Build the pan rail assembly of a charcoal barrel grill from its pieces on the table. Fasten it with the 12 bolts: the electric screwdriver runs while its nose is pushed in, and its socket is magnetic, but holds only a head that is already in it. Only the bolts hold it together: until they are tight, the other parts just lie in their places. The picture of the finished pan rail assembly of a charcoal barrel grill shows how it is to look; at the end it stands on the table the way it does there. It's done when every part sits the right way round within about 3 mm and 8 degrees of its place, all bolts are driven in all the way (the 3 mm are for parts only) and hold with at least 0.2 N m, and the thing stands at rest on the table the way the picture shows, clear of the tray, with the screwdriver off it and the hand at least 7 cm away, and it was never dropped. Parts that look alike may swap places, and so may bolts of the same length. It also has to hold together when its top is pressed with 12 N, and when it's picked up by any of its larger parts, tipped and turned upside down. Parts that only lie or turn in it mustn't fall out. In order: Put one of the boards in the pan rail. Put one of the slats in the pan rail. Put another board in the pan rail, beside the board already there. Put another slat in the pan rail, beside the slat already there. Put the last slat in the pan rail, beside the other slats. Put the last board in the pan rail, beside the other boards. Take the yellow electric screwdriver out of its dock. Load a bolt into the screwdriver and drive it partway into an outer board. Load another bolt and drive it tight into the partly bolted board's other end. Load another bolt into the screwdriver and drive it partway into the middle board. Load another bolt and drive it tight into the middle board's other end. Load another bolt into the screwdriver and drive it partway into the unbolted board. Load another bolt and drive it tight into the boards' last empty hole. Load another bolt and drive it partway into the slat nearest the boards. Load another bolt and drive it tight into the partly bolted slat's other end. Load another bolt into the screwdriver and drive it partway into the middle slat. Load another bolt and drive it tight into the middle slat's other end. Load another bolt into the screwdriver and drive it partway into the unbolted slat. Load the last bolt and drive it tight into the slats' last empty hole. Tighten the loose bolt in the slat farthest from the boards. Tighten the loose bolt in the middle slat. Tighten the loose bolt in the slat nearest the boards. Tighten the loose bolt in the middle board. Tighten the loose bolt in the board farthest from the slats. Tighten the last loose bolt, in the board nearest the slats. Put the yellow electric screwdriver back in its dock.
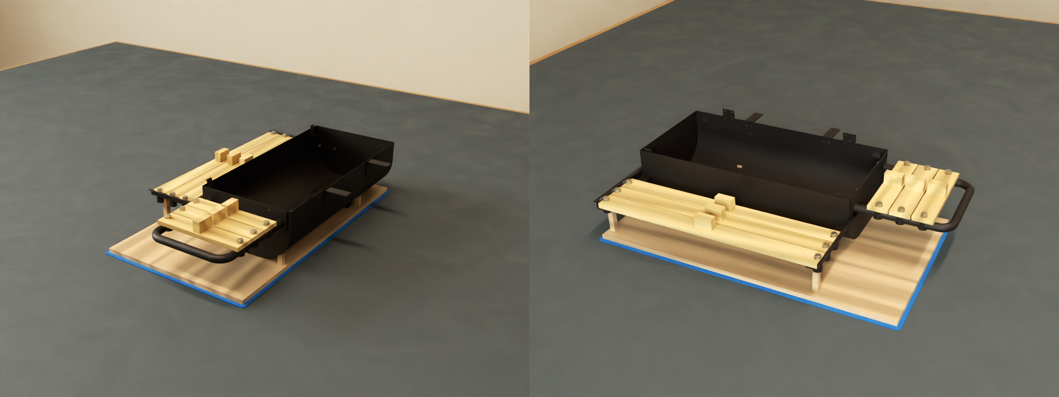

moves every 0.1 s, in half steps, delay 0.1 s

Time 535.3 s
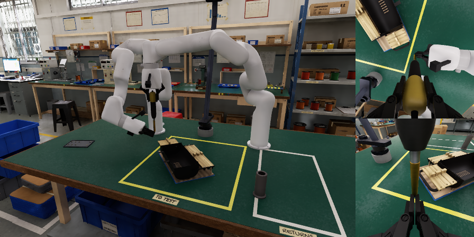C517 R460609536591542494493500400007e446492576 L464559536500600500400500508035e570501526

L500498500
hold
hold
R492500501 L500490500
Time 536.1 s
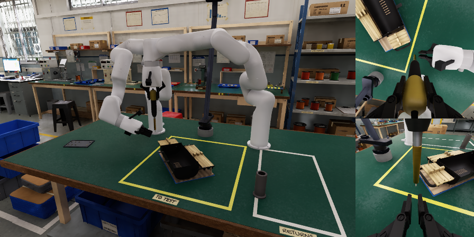C517 R451608536590542493493500400012e444492574 L467555532500600500400500508035e573499526

R404494511501504502500 L562494429
R401498514503520509500 L574496416
R416502513504540518500 L573496414500498500500
R428506513507554525500 L572498417
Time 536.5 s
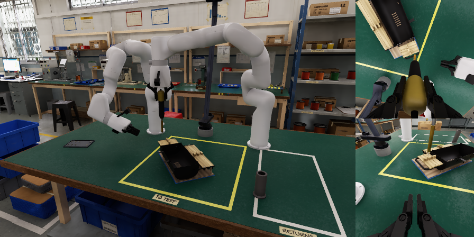C517 R434607539586548482479501402008e440493576 L480555518499600501400499508035e586492527

R434508511511560530500 L577498411499498498500
R438508510516562533500 L577500411499498498500
R440508511520560533500 L572502415499498498500
R441508513523560530500 L568500416
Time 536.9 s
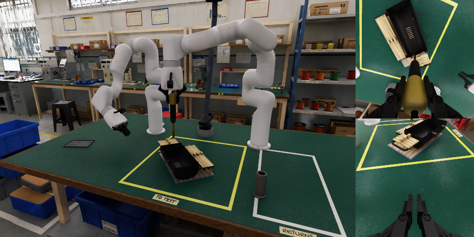C517 R419609541557569455437502423008e448488596 L497555498500600500400500506035e597489530

R439506513525560529500 L570498411500498500500
R440508515528558526500 L570500416500498500500
R437508514532560525500 L572506417
R440508515535560519500 L574512416500496500500
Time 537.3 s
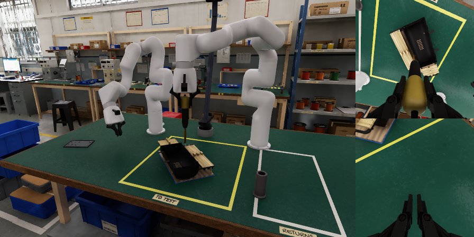C517 R406611545524586454410502456008e459488610 L511556480500600500400500505035e603488532

R441506515536558517500 L574516416
R441506515536558512500 L570518422
R437506514538558510500 L564518428
R433506515543548506500 L551516441
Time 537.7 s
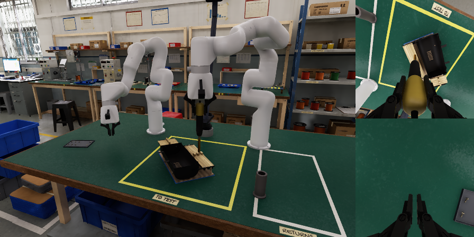C517 R393612548502596473400501495008e461488606 L525560464500600500400500504035e606488533

R432508518546534503500 L540514456499500498500
R426508520551520499500 L527514473
R422510526552508498500 L512512487
R414508527551500499500 L503510497
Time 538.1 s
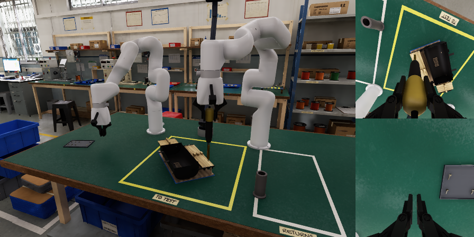C517 R378614553501600507400501508008e450488593 L530563460500600500400500504035e607488532

R416506526544500497500
R424506519531500497500
R443510514516498498500
R465516510
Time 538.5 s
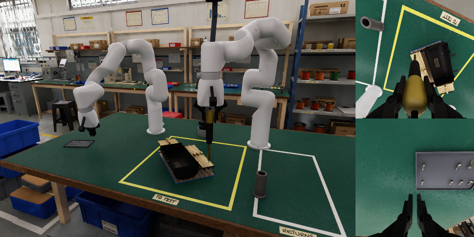C517 R366615556503597525400501508008e437492584 L530564460500600500400500504035e607488532

R484516502503500501500
R497512499
hold
hold
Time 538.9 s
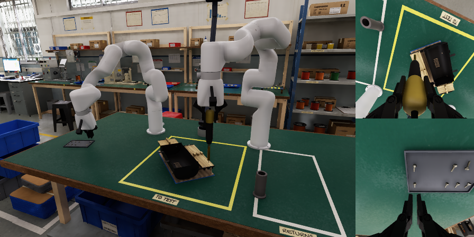C517 R363618557503597526400501508008e434493582 L530564460500600500400500504035e607488532

hold
hold
hold
hold
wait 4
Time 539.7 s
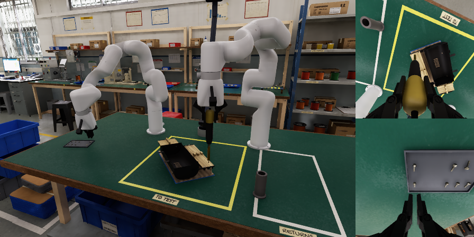C517 R363618557503597526400501508008e434493582 L530564460500600500400500504035e607488532

hold
hold
hold
hold
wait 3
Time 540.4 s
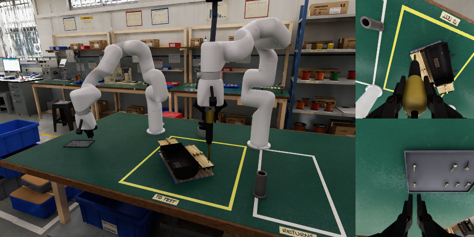C517 R363618557503597526400501508008e434493582 L530564460500600500400500504035e607488532

hold
hold
hold
hold
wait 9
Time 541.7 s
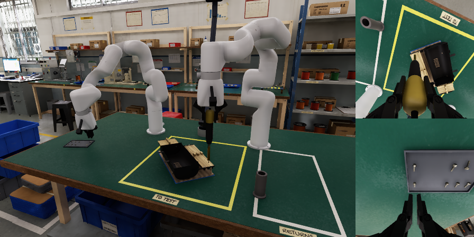C517 R363618557503597526400501508008e434493582 L530564460500600500400500504035e607488532

hold
hold
hold
hold
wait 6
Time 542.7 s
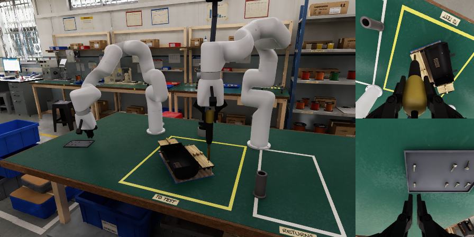C517 R363618557503597526400501508008e434493582 L530564460500600500400500504035e607488532

hold
hold
hold
hold
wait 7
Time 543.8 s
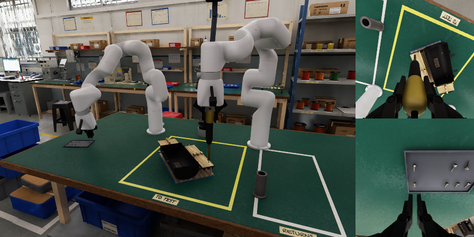C517 R363618557503597526400501508008e434493582 L530564460500600500400500504035e607488532

hold
hold
hold
hold
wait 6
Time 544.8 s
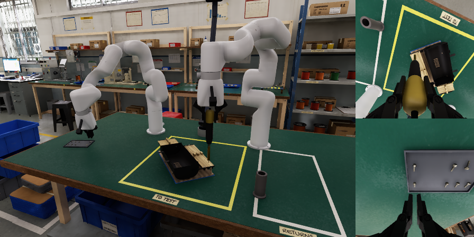C517 R363618557503597526400501508008e434493582 L530564460500600500400500504035e607488532

hold
hold
hold
hold
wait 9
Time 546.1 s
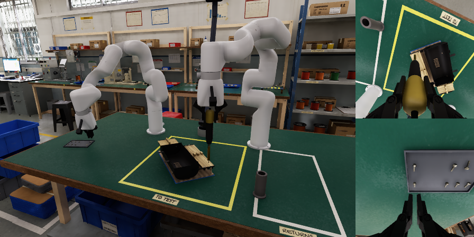C517 R363618557503597526400501508008e434493582 L530564460500600500400500504035e607488532

hold
hold
hold
hold
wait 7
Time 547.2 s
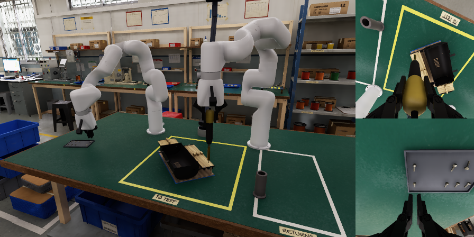C517 R363618557503597526400501508008e434493582 L530564460500600500400500504035e607488532

hold
hold
hold
hold
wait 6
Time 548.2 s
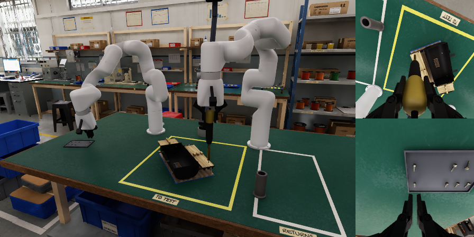C517 R363618557503597526400501508008e434493582 L530564460500600500400500504035e607488532

hold
hold
hold
hold
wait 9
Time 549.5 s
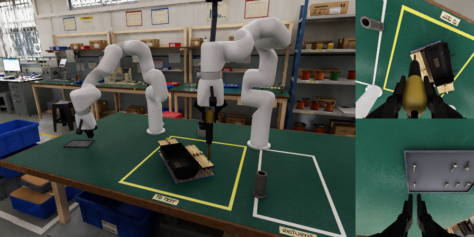C517 R363618557503597526400501508008e434493582 L530564460500600500400500504035e607488532

hold
hold
hold
hold
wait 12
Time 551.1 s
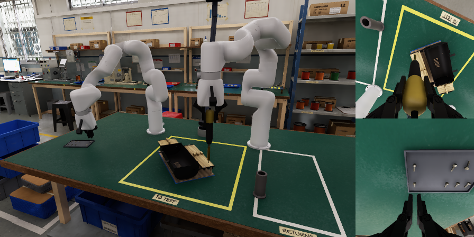C517 R363618557503597526400501508008e434493582 L530564460500600500400500504035e607488532

hold
hold
hold
hold
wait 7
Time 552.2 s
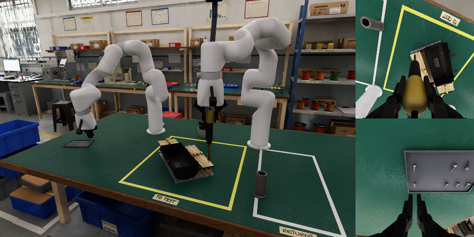C517 R363618557503597526400501508008e434493582 L530564460500600500400500504035e607488532

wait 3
R499506498500498500500 L500502500
R499514498500494500500 L500508500
R499522498500492500500 L500514500
R499524498500492500500 L497514499
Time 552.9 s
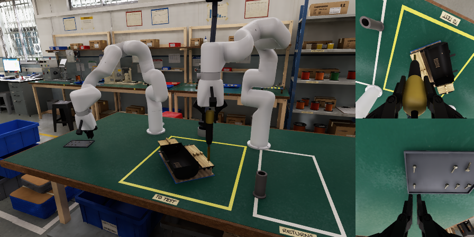C517 R363620557502597526400500505008e433494581 L530565460501600500400501503035e606488532

R500520500500494500500 L497510499
R500514500 L500508500
hold
R500504500500498500500
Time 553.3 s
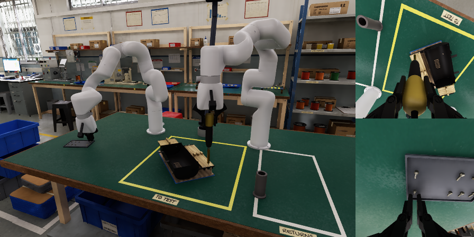C517 R363623556501597526400501502008e431495580 L529568459501600500400501504035e606488531

hold
hold
hold
hold
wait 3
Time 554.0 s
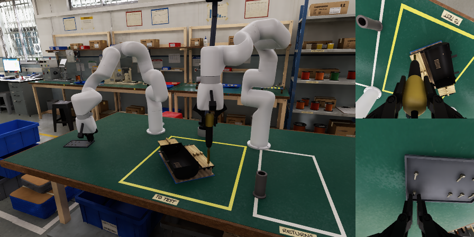C517 R363623556501597526400500501008e431495580 L529567459500600500400500504035e606488532

hold
hold
hold
hold
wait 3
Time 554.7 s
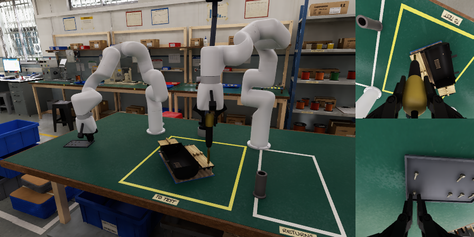C517 R363623556501597526400500501008e431495580 L529567459500600500400500504035e606488532

hold
hold
hold
hold
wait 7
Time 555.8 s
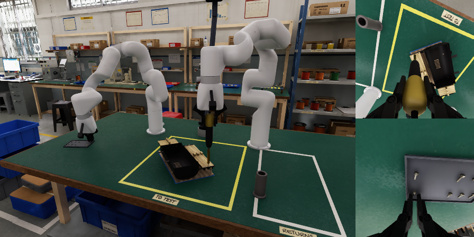C517 R363623556501597526400500501008e431495580 L529567459500600500400500504035e606488532

hold
L500500500
L500504500
L500506500
L500506500
L500504500
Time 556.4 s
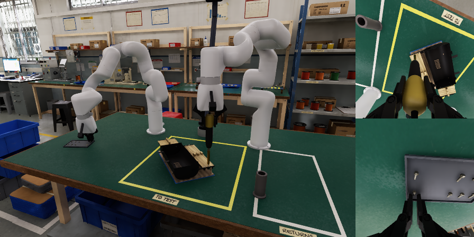C517 R363623556501597526400500501008e431495580 L529569459500600500400500504035e606488531

hold
hold
hold
hold
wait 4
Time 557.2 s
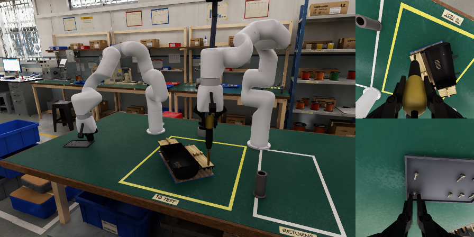C517 R363623556501597526400500501008e431495580 L529569459500600500400500504035e606488531

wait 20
R503502501
L500500500
R503504501 L500502500
hold
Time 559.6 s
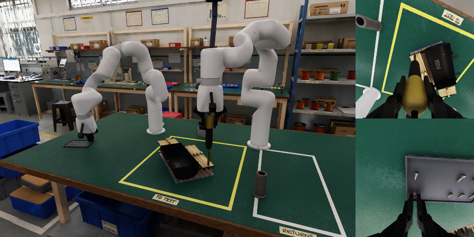C517 R363623556500597526400500501007e431495580 L529570459500600500400500504035e606488531

L500502500
R503502501
R503504501 L500502500
R501502502500500500492
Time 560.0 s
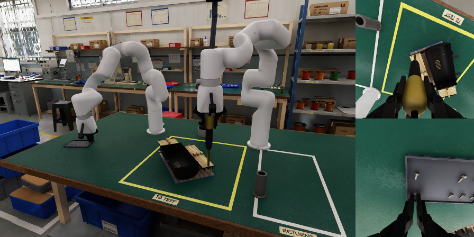C517 R363624557500597526400500501007e431495580 L529570459501600500400501504035e606488531

R500502500
hold
hold
hold
